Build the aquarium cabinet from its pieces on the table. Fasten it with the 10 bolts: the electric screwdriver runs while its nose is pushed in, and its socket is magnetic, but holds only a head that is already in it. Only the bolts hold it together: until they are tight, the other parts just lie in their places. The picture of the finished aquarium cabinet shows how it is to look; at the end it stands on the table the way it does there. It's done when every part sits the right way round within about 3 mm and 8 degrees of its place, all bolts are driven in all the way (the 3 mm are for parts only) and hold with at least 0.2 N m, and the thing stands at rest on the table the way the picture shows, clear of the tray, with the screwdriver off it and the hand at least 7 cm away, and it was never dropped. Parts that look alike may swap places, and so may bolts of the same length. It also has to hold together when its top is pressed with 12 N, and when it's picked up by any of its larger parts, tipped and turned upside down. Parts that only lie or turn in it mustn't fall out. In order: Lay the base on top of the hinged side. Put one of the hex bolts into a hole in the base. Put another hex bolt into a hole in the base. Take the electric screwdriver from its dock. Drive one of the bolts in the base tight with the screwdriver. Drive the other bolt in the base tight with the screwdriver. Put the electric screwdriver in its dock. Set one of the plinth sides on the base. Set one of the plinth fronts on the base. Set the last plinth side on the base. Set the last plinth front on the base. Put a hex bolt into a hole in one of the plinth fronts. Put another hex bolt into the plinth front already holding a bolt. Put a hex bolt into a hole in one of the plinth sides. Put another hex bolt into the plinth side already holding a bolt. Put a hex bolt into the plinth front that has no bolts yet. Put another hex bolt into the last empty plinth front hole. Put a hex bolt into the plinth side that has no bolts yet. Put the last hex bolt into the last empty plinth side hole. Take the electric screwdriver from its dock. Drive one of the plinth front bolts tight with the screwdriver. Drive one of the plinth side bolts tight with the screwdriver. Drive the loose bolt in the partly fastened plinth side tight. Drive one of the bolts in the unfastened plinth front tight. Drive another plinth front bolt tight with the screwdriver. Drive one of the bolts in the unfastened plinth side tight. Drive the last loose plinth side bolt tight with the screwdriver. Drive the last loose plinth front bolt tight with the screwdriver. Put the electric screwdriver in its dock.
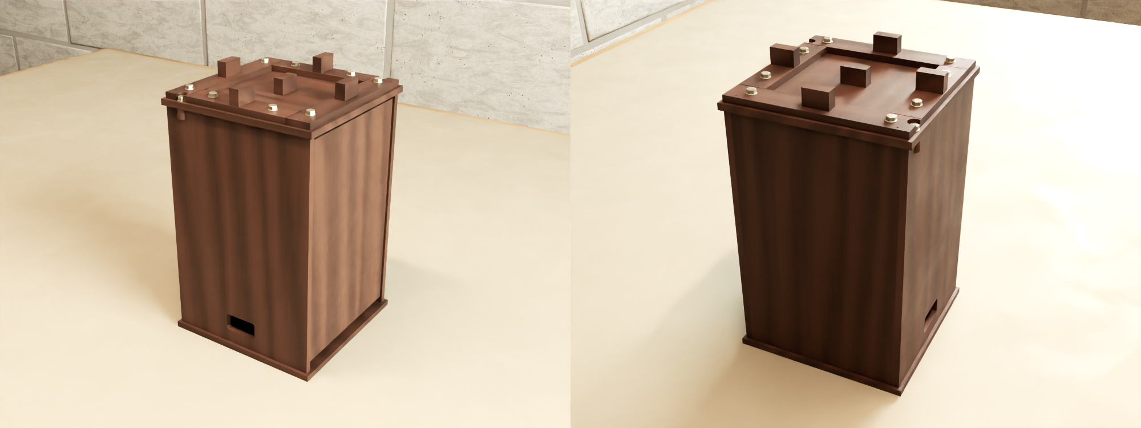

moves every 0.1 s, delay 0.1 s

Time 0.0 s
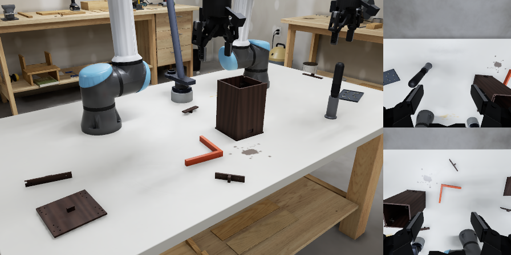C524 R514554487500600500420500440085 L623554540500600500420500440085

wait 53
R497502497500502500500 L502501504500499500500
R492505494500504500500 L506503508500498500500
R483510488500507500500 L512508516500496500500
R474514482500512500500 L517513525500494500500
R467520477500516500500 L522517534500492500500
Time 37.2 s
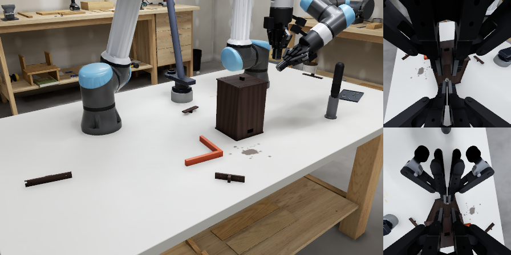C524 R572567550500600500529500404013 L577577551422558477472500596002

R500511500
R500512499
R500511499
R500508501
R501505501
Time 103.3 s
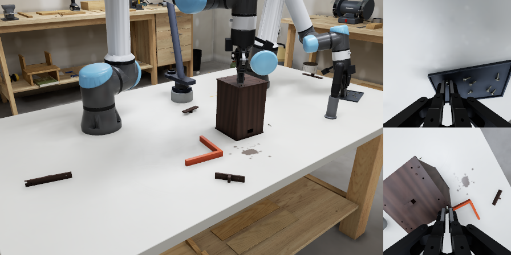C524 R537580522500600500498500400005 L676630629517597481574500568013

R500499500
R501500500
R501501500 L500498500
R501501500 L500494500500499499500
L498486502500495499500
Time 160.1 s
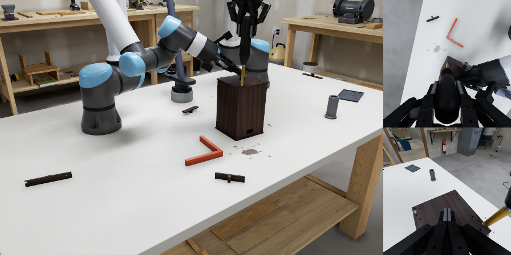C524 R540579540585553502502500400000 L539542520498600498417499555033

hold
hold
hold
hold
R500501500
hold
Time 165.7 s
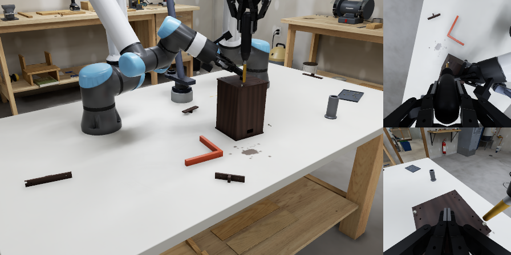C524 R540579540585552502502500400000 L540539521501600501416501555033

hold
hold
hold
hold
hold
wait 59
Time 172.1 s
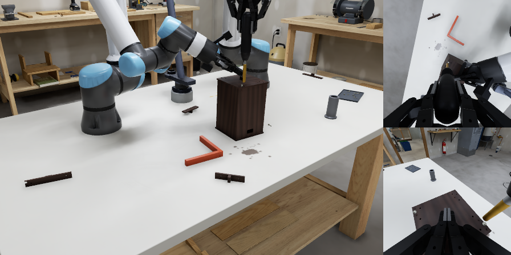C524 R540579540585552502502500400000 L540539521501600501416501555033

hold
hold
hold
hold
hold
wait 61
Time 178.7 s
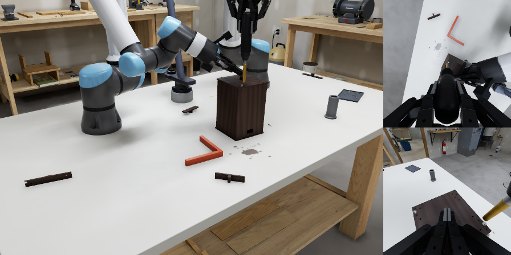C524 R540579540585552502502500400000 L540539521501600501416501555033

L500498500
L500495501
L499492501
L498492502499500500500
L498496502
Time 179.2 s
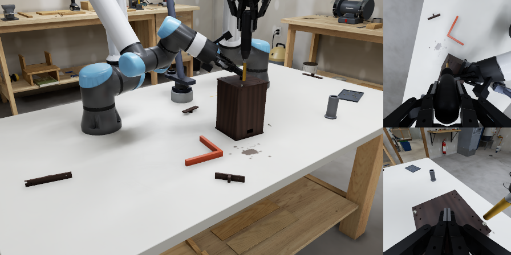C524 R540579540585552502502500400000 L540538521501600500416501555033

L499500501499500500500
L499505500
L499505500
L500504500
hold
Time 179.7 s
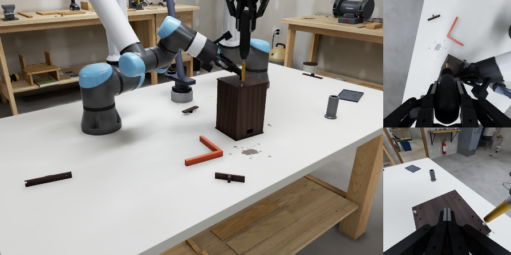C524 R540579540585552502502500400000 L539539521501600499416501555033

hold
hold
hold
hold
hold
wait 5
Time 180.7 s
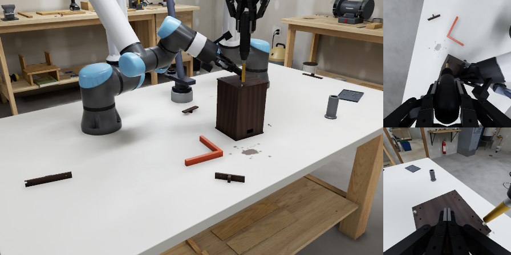C524 R540579540585552502502500400000 L539539521501600499416501554033

hold
hold
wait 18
L499501499
L498502497
L498504498
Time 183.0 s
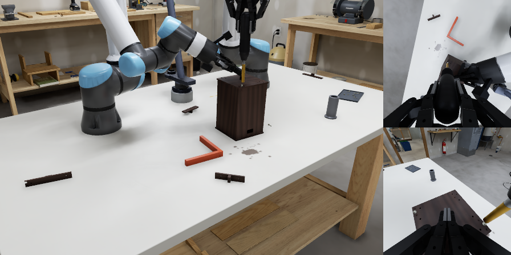C524 R540579540585552502502500400000 L539540521501600499416501555033

L499503499
L500502500
L500501501
L500501501
L500501500
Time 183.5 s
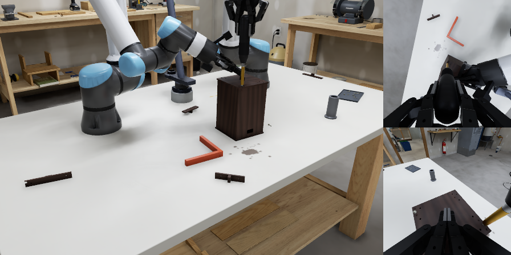C524 R540579540585552502502500400000 L538542521501600499416501554033

L500502500
L500504500
L500505500
L500505500
hold
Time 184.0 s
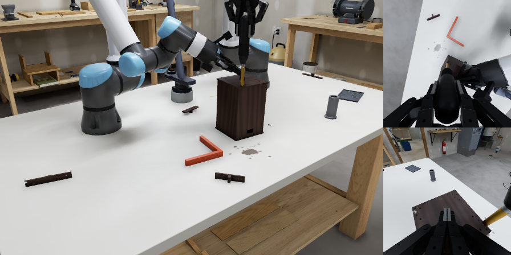C524 R540579540585552502502500400000 L538542521501600499416501554033

hold
hold
hold
hold
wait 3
L500504500
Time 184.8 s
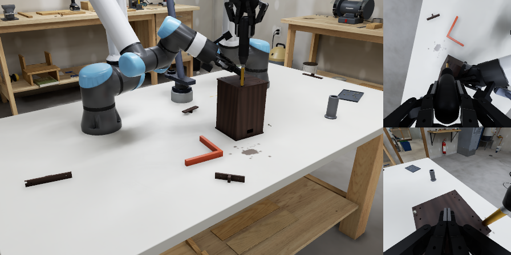C524 R540579540585552502502500400000 L538542521501600499416501554033

L500506500
hold
L500504500
hold
hold
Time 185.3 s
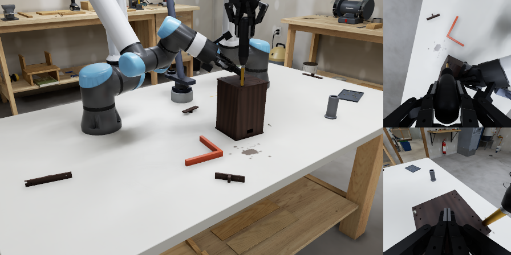C524 R540579540585552502502500400000 L538543521501600499416501554033

hold
hold
hold
hold
hold
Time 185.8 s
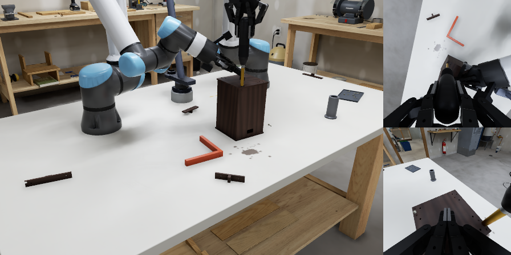C524 R540579540585552502502500400000 L538543521501600499416501554033

hold
L500504499
hold
hold
hold
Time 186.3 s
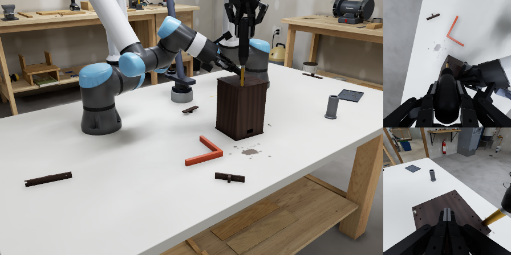C524 R540579540585552502502500400000 L538543521501600500416501554033

L500504500
hold
L500505500
hold
hold
